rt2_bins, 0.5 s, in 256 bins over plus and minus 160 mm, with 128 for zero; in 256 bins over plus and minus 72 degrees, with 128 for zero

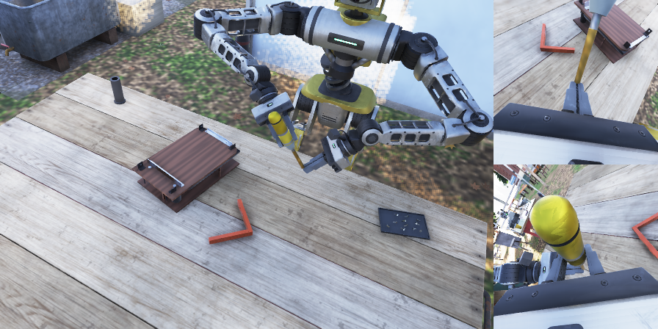R 503 -29 259, 48 71 -51, 51 -70 -50, 34. L 461 39 143, 37 -64 -67, -87 -50 0, 2. Base. Camera 1273 182 921, -66 -28 -70, -44 90 6

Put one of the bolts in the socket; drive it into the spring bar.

0 128 128 128 128 128 128 200 128 128 127 128 128 128 216 128 128 128
